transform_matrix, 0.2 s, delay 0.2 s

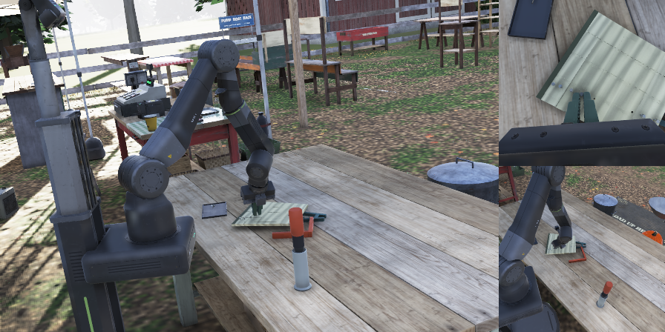R 371 294 53, -13 46 -88, 97 26 0, 6. Base. Camera 412 -1543 740, -3 96 -27, 99 -1 -11
matrix: -0.224 0.967 -0.126 0.371 0.850 0.256 0.461 0.294 0.478 -0.004 -0.879 0.053; gripper: 0.006
base: 0.000 0.000 0.000

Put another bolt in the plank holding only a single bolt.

matrix: -0.223 0.967 -0.126 0.372 0.850 0.256 0.461 0.294 0.478 -0.004 -0.879 0.043
